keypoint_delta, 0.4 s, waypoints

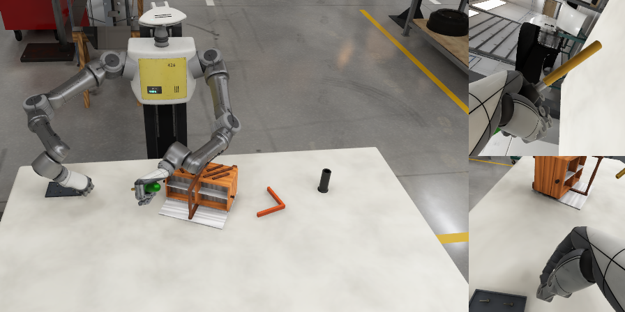R -563 1273 1418, -11 90 41, 98 16 -8, 0, tips 19 46 122, 19 57 123, 7 47 75, -11 45 67. L -271 1152 1199, -4 73 -68, 87 36 34, 0, tips 22 -64 115, 21 -41 73, 6 -40 74, -10 -36 67. Base. Camera 1333, 3 60 80, 100 -5 0

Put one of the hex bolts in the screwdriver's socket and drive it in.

R465515542472510445477509467t500501499i500499499m500500500r500500500 L500500501499500500499500500t502492494i500492487m501491488r500489491 B500500500
